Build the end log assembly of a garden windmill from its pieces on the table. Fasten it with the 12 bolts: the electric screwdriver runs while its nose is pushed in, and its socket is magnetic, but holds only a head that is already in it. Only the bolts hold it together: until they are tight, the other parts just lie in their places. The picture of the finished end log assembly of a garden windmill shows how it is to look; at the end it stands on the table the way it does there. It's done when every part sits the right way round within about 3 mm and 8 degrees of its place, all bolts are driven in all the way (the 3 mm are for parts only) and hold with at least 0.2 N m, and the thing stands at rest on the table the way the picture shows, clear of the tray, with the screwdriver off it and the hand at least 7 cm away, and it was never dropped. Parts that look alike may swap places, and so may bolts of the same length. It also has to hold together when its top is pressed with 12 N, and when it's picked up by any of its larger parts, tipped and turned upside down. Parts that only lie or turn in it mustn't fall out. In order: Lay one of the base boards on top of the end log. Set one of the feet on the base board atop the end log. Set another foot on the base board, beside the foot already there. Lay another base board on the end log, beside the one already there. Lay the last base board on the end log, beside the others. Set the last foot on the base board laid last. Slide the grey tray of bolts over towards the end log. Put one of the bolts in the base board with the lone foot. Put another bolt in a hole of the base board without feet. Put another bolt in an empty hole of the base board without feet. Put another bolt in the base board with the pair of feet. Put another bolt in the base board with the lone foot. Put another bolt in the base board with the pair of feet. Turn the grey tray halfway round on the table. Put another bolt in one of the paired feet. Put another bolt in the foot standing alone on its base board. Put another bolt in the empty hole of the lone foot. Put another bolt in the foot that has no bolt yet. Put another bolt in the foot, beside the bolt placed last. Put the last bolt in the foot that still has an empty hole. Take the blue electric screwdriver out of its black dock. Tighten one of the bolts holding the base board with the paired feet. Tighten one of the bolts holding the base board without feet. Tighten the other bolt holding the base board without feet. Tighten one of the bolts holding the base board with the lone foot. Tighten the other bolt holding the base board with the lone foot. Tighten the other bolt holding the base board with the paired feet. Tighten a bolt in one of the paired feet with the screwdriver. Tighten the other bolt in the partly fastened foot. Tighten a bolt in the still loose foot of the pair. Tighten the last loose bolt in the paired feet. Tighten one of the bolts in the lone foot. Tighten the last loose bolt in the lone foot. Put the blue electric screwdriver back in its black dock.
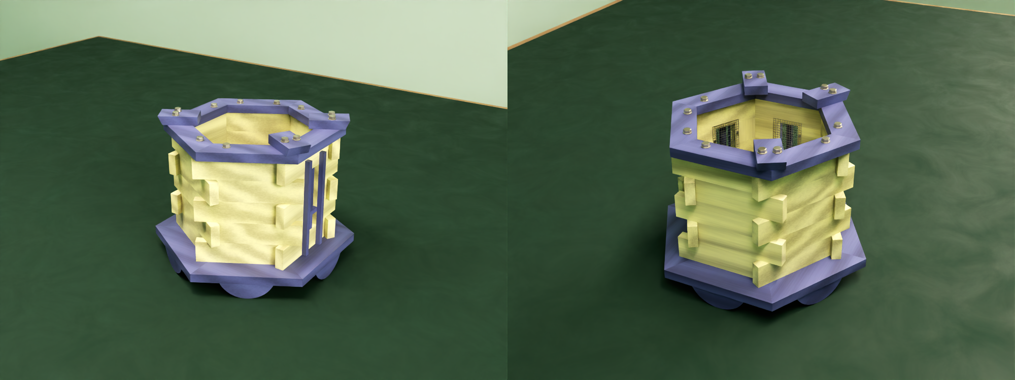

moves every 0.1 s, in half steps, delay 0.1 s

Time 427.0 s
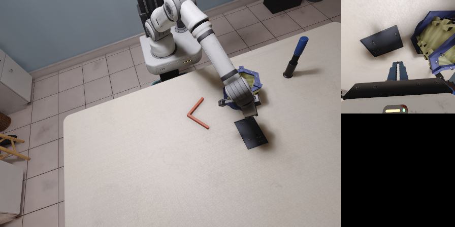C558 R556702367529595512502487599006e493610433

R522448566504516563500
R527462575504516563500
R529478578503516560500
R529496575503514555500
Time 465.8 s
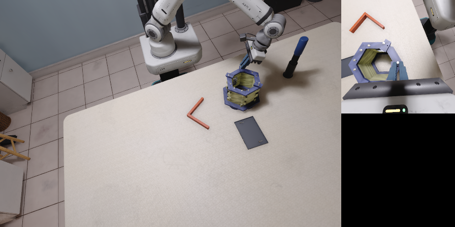C558 R551697422458591504499495600006e506600463

hold
hold
R499500497
R499496497
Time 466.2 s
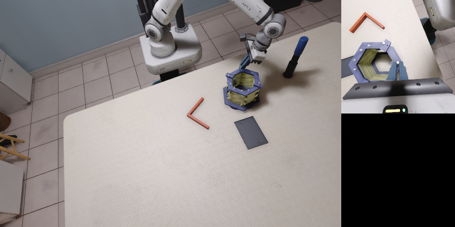C558 R551697422458591504499495600006e506600463

hold
R499500502
hold
R500502500
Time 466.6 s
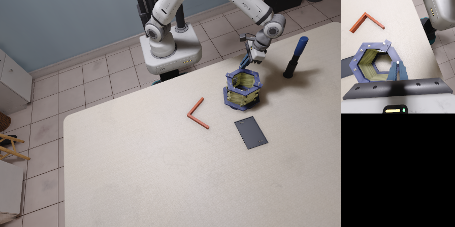C558 R551697422459591504499495600006e506600463

hold
hold
R503502499
hold
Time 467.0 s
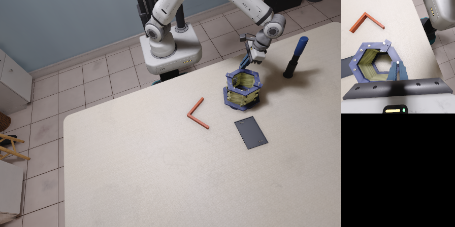C558 R551697422458591504499495600006e506600463

hold
R500504500
hold
hold
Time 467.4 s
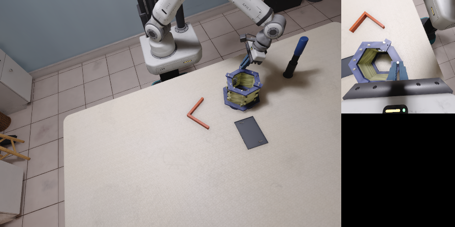C558 R552698422459591504499495600006e506600463

hold
hold
hold
hold
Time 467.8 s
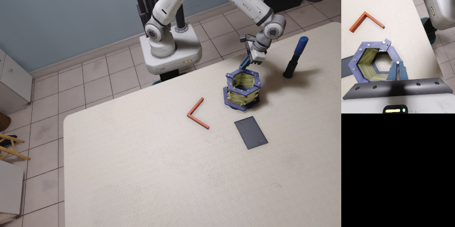C558 R552698422459591504499495600006e506600463

hold
hold
R499502502
R499504502
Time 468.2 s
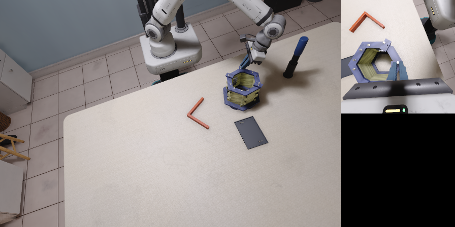C558 R552698422459591504499495600006e506600463

hold
R498502499500500500514
R498500499500500500506
hold
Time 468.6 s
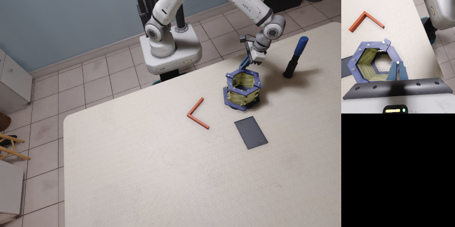C558 R551698422459591504499495600009e506600463

hold
hold
hold
hold
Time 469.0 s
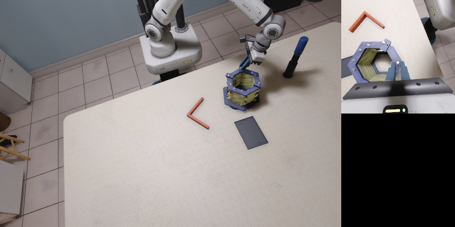C558 R551698422459591504499495600012e506600463

hold
hold
hold
hold
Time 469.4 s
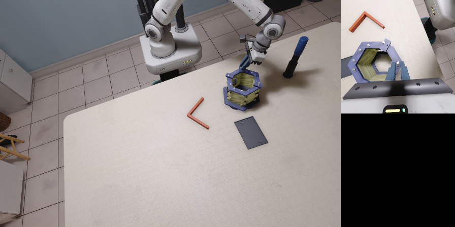C558 R551698422459591504499495600012e506600463

hold
hold
hold
hold
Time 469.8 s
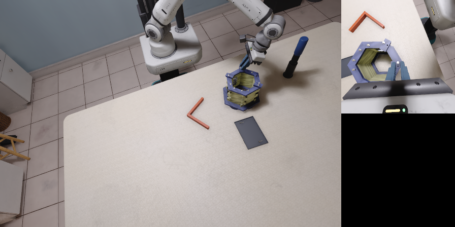C558 R551698422459591504499495600012e506600463

hold
R500496500
R501492498
R500484496501500498500
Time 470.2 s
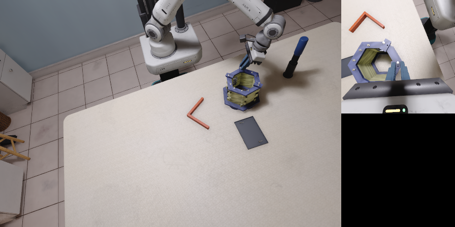C558 R551698421459591504499495600012e506600463

R496480487501500494500
R491476473502498488500
R489476456502496479500
R487478437505496469500
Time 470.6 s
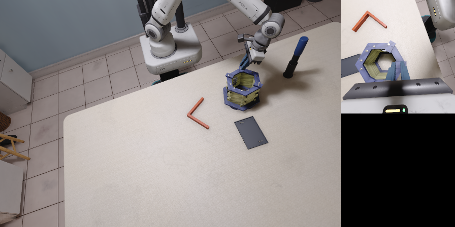C558 R550693416467594504497494600012e501597462

R485480420506496463500
R481484409506494458500
R481488407506494454500
R481492409506494454500
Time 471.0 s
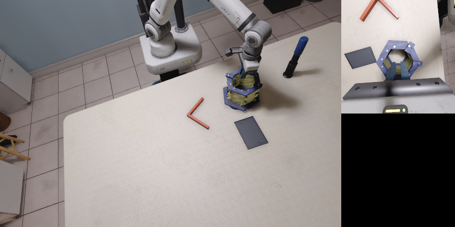C558 R546690397497600508490491599012e490594455

R484502413506494454500
R488520424506492454500
R487540433506492454500
R490560445506494454500
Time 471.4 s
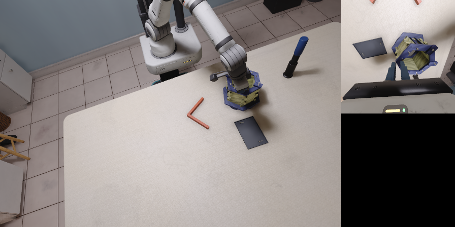C558 R543694380530594514482491598012e483597445

R494576454507494452500
R496584460505494451500
R496588464504494453500
R495586466506494454500
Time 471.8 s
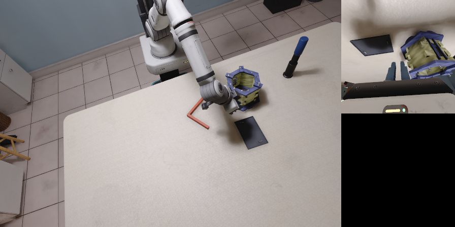C558 R542712371560578520475495597012e480608428

R497578467506494458500
R497566471505494464500
R497550480503496472500
R497534487501498480500
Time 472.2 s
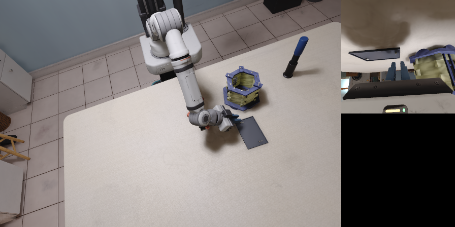C558 R542727365577559525470498595012e477625413

R498518495501498489500
R498506499500500496500
hold
R500500500
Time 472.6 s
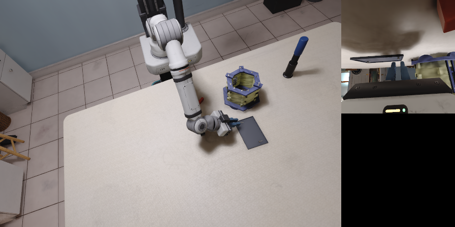C558 R541729364580554526470500595012e477629411

hold
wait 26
R504500502503498499500
R507502504504498500500
R515506506507496504500
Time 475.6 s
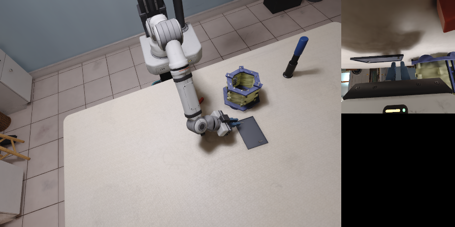C558 R542730364580554527469498595012e477629411

R523508507509494505500
R523510507510496503500
R518512505508498502500
R510510503504498502497
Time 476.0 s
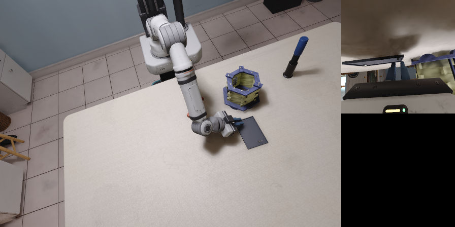C558 R546732365577554533466491594012e481633410

R504506500
R500504500
R501502498
R501500498498500499500
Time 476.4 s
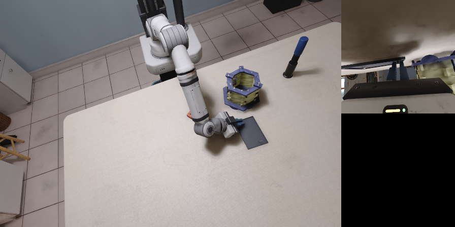C558 R547733365577554534466491593008e481634409

R501500498496500498500
R498502499493500496500
R499504502491500495500
R500502500490500497500
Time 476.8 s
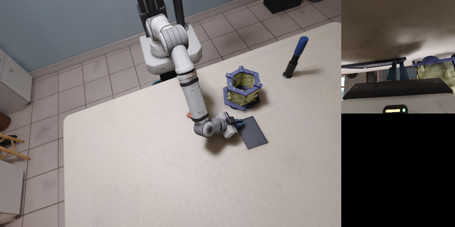C558 R547734365578554532465495594008e481634409

R500502500492500498500
hold
hold
hold
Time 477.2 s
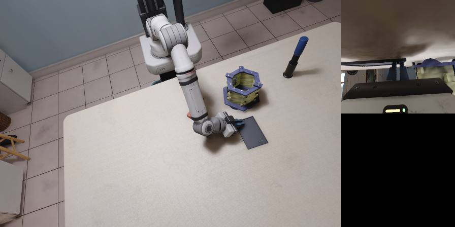C558 R547733365579554529465499594008e481633410

hold
hold
R500502500500500500492
hold
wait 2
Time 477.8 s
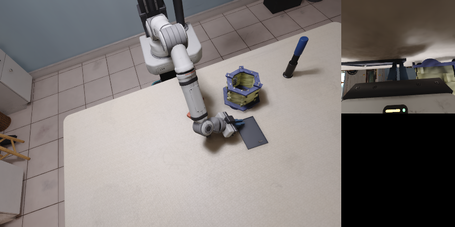C558 R547734365579554530465499594006e481633410

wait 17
R500498500
R502492501499502502500
R501478503499502506500
R501462507498504512500
R500446513498506521500
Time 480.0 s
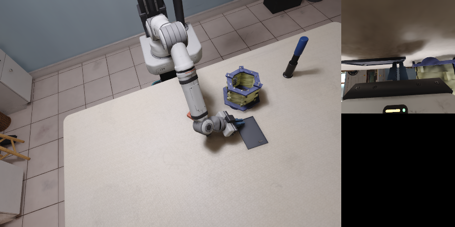C558 R547730365577557528467499594006e481628413

R500430518498508530500
R500418522497510537500
R501410528496512543500
R501406528497512546500
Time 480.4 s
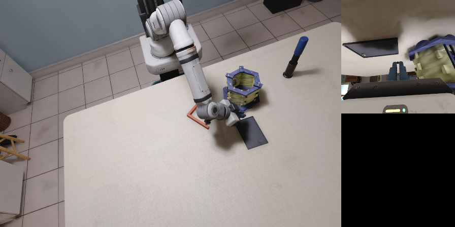C558 R547715370564574522474494596006e482610427

R501406530496512547500
R501414532496514547500
R501422541496514547500
R504438554497514546500
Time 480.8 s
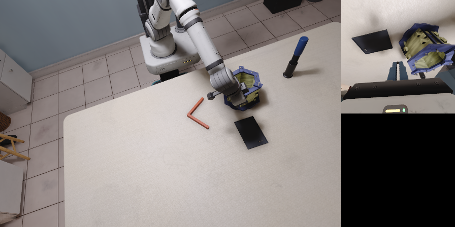C558 R547695377537592514487490599006e484598443

R508456567499514546500
R514474582498512548500
R516488591496512547500
R517502599496514547500
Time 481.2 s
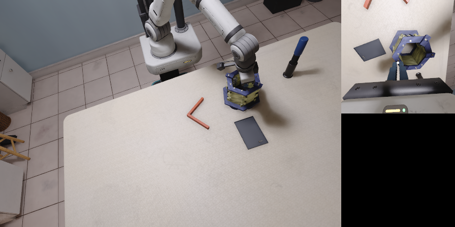C558 R549686392505599509500491600006e490594455

R516512600496514547500
R518522592498514544500
R514526582499512538500
R509528565500510531500
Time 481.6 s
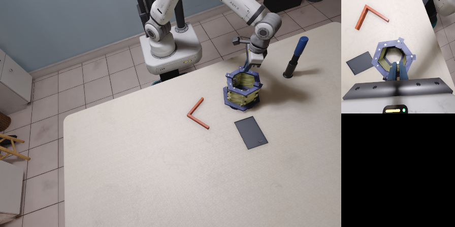C558 R552689413474596507513496599006e501597461

R507528548500506522500
R504522527500504513500
R501514512
R501508503
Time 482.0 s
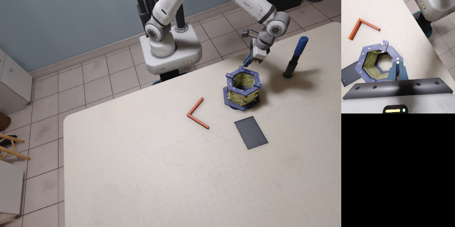C558 R554694422460591508518499598006e506601462

R502504501500500500500
R500500500
hold
hold
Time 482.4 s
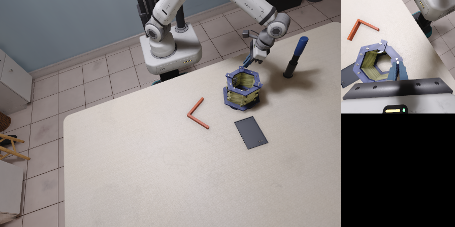C558 R554695422460591508518499598006e507601462

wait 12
R500502500
R500506500
R498508499502500501500
R498508499
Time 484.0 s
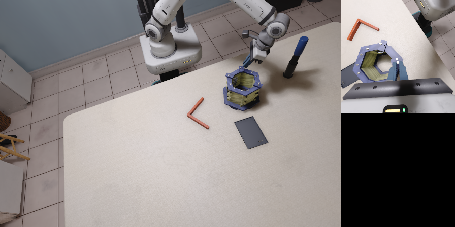C558 R554696422460591508518499598006e507601461

R500508500
R500506500
R500504500
R502502501
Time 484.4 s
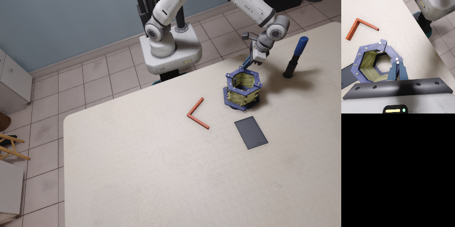C558 R554697422460591509518498598006e507602461

hold
R503500499
R501500498
R501502498
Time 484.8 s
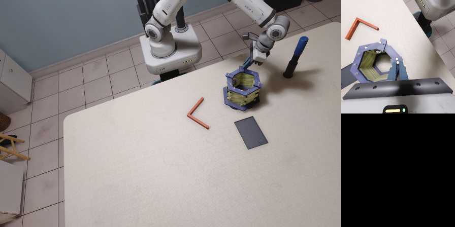C558 R554697421460591509518498598006e508602461

R500502500
hold
hold
R500500500
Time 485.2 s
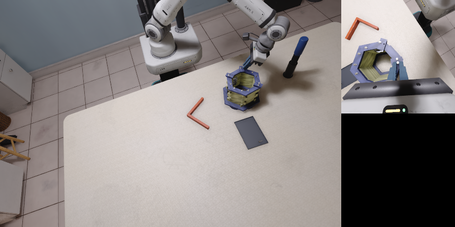C558 R554697421460591509518498598006e508602461

hold
hold
hold
hold
